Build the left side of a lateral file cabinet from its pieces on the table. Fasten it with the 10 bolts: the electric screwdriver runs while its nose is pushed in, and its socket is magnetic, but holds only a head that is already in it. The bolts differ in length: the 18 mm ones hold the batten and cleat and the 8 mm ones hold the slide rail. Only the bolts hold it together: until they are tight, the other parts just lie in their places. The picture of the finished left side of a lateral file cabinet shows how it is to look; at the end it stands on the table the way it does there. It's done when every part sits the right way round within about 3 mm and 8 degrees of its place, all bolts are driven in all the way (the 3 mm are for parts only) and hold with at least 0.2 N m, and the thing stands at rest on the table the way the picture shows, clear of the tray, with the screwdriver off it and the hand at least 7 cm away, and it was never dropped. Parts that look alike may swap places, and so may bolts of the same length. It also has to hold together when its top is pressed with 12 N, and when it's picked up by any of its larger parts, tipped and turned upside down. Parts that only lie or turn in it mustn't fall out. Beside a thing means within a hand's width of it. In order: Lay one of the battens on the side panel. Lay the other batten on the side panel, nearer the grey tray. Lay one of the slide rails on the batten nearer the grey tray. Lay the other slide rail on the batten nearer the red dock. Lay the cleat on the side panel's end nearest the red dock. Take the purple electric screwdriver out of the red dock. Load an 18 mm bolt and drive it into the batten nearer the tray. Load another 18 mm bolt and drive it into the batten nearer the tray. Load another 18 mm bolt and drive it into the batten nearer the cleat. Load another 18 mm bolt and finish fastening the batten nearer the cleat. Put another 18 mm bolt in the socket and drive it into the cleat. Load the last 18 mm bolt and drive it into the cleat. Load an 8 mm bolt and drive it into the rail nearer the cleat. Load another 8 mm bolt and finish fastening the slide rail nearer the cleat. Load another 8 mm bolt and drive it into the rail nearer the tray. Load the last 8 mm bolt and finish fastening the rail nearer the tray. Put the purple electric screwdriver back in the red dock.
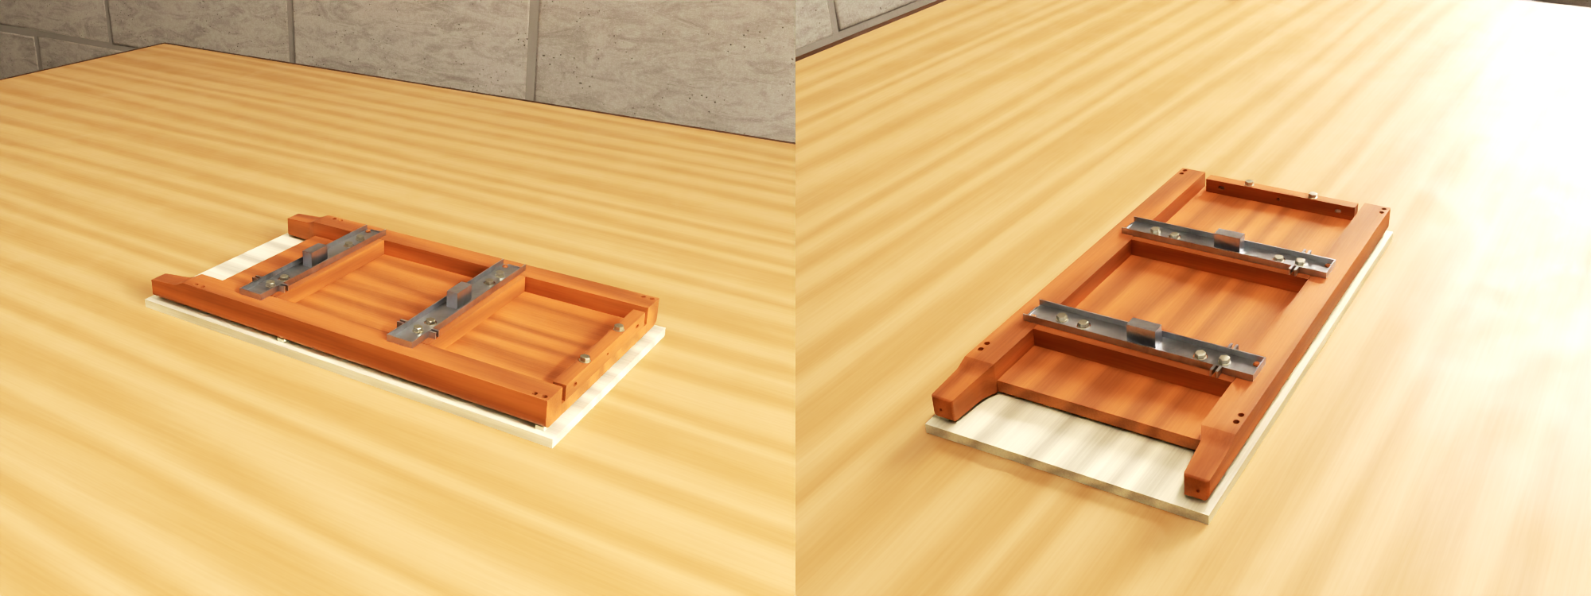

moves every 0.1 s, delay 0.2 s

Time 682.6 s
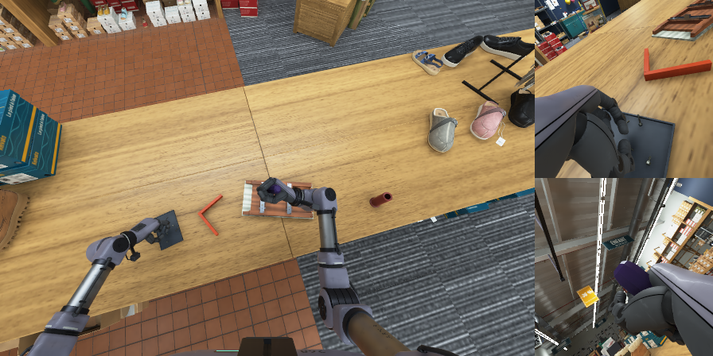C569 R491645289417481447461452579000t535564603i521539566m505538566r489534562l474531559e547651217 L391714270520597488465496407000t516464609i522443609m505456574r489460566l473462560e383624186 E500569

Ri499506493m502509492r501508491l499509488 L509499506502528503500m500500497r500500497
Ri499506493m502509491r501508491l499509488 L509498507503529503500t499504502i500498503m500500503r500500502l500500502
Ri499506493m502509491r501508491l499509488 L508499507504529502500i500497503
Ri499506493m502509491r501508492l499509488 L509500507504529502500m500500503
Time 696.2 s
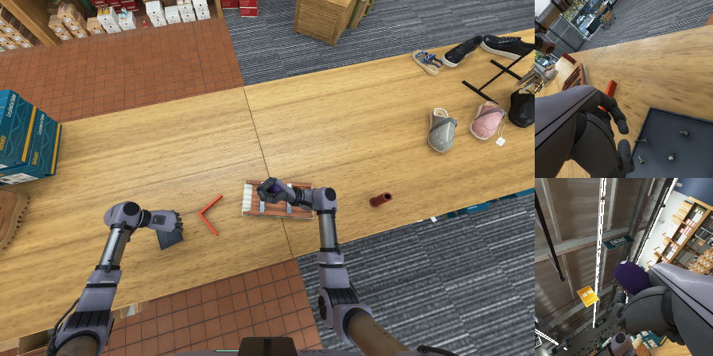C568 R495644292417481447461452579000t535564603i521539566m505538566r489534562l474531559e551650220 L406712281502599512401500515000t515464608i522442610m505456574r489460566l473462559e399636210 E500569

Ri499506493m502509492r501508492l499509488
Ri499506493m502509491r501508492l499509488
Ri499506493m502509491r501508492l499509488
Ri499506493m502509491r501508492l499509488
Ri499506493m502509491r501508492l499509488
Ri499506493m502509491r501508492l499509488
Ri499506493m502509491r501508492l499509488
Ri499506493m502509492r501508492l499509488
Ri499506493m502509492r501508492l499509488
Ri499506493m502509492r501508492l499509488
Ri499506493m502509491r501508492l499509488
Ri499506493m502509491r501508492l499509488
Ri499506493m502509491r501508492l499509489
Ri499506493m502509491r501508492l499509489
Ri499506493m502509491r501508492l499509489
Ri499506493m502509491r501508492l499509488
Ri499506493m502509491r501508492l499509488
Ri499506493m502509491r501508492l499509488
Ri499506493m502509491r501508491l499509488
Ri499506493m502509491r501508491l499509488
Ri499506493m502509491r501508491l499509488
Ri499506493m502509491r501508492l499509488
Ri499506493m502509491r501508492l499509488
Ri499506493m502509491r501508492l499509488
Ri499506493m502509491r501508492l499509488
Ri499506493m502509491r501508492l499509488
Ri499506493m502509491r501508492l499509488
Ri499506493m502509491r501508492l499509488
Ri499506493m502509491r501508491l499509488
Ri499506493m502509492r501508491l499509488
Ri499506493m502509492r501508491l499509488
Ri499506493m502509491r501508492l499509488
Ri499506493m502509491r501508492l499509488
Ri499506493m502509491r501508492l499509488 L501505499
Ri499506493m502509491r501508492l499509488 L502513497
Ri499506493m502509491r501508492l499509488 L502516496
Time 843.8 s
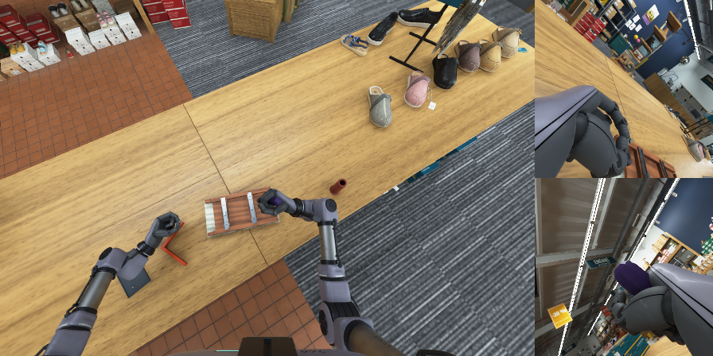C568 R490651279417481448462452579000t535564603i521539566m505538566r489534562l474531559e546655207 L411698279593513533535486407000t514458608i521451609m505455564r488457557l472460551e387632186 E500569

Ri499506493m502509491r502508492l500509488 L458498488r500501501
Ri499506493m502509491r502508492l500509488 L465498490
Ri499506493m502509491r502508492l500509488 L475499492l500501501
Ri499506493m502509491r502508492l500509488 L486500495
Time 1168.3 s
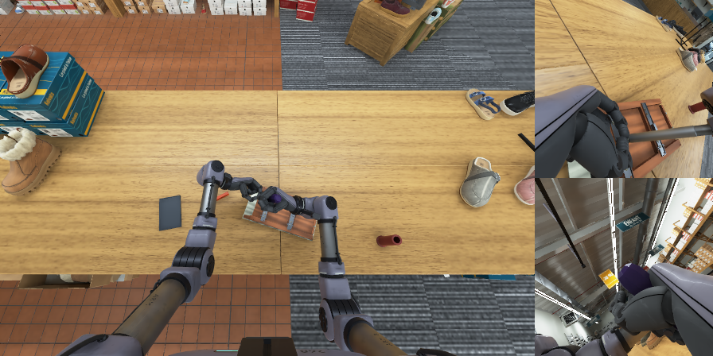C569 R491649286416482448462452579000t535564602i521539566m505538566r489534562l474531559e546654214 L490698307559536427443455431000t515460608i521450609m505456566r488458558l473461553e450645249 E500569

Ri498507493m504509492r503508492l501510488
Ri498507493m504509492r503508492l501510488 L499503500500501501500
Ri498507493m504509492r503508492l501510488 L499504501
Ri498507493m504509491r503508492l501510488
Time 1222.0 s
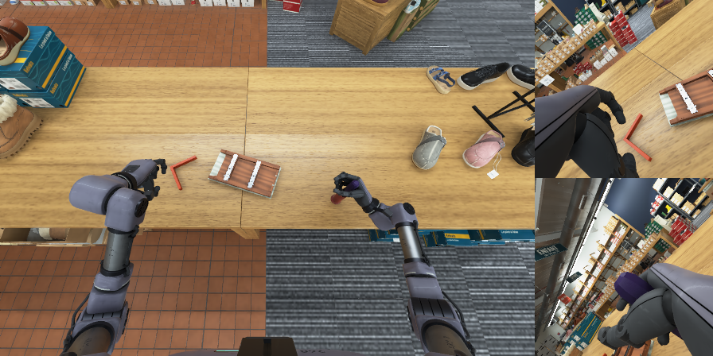C568 R561668315401493510510489599051t525511627i524581627m505572622r488557615l473541595e597636216 L409647311500600500500500400025t515482608i523426610m505457574r489460566l473462560e398637215 E500569

Rt497493498i501506498m500509499r499512498l496517494
R500500500l498508496
hold
hold
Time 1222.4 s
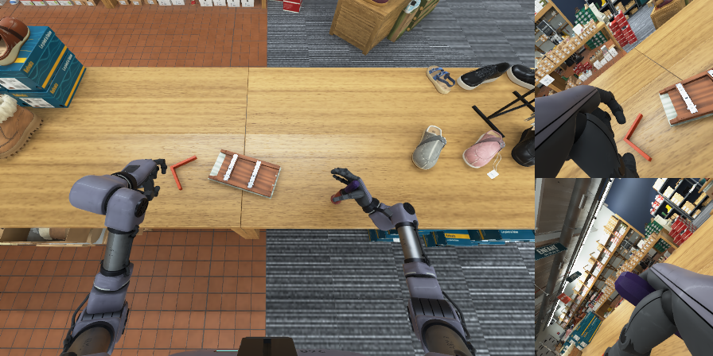C568 R561668315401494510510489599096t515489623i525601626m505604625r484605622l462596606e597636216 L409647310500600500500500400025t515482608i523426610m505457574r489460566l473462560e398637215 E500569

R503500500
R514501499
R525501498
R534501498
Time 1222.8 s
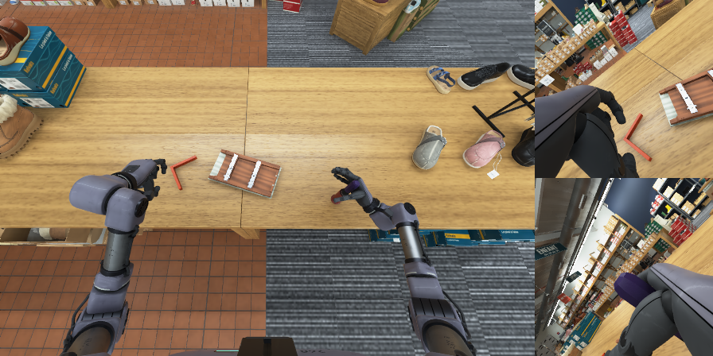C568 R562668315401494510510489599096t515488623i526604625m505606625r484606622l461600604e597636217 L409647310500600500500500400025t515482608i523426610m505457574r489460566l473462560e398637215 E500569

R537501498500499500500
R535492498
R531482498
R524479497
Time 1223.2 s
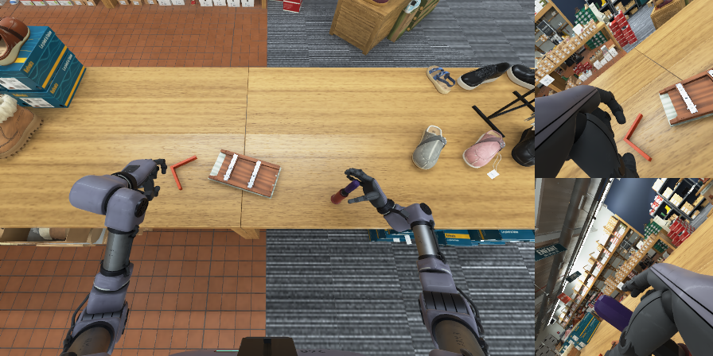C568 R577668314401494509510489599096t515488623i526604625m505606625r484606622l461600604e602632221 L409647311500600500500500400025t515482608i523426610m505457574r489460566l473462560e398637215 E500569

R516482498
R507489499
R502495500
hold
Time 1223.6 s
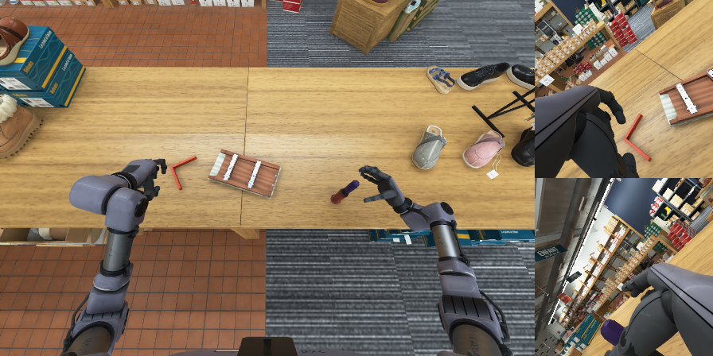C568 R586660313401494509509489599096t515488623i526604625m505606625r484606622l461600604e609627219 L409647310500600500500500400025t515482608i523426610m505457574r489460566l473462560e398637215 E500569

hold
hold
hold
hold
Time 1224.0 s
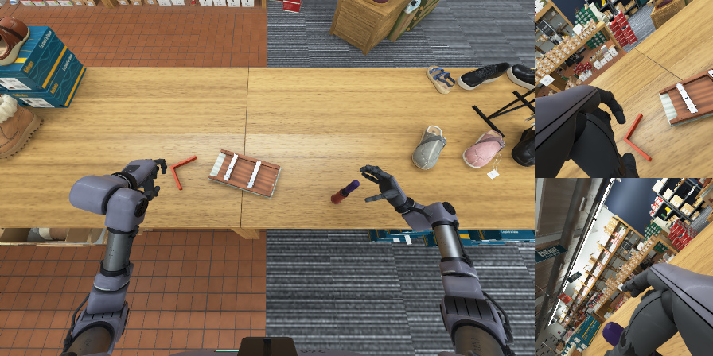C568 R586659313401494509509489599096t515488623i526604625m505606625r484606622l461600604e610626219 L409647310500600500500500400025t515482608i523426610m505457574r489460566l473462560e398637215 E500569

hold
hold
hold
hold
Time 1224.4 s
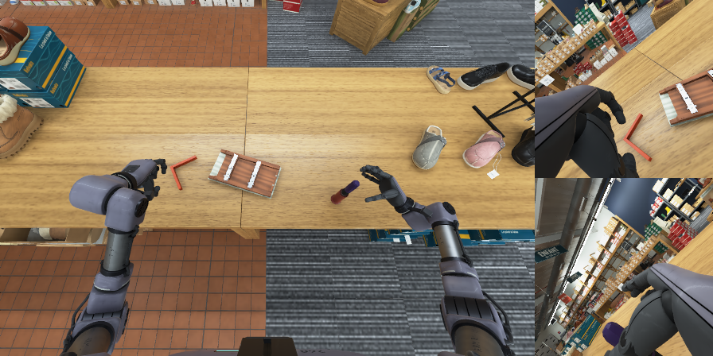C568 R586659313401494509509489599096t515488623i526604625m505606625r484606622l461600604e610626219 L409647310500600500500500400025t515482608i523426610m505457574r489460566l473462560e398637215 E500569

done
